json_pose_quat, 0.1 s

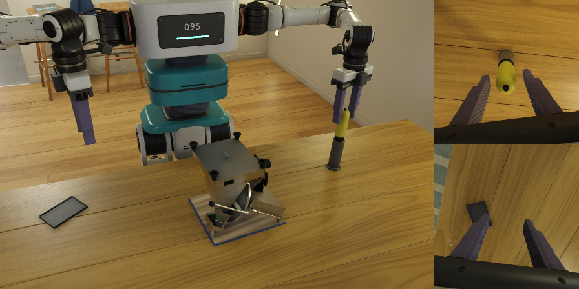R 395 -334 297, 0 0 -100, 97 23 0, 60. L 348 446 201, 1 1 -100, -27 96 0, 58. Base. Camera 1229 -258 753, -81 25 -53, 30 96 0
{"right": {"position": [0.395, -0.334, 0.297], "rotation": [0.001, -0.622, -0.783, -0.001], "gripper": 0.060}, "left": {"position": [0.348, 0.446, 0.201], "rotation": [0.004, -0.136, 0.991, 0.003], "gripper": 0.058}, "base": [0.000, 0.000, 0.000]}

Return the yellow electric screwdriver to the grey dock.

{"left": {"position": [0.348, 0.449, 0.236], "rotation": [0.002, -0.137, 0.991, 0.003]}}
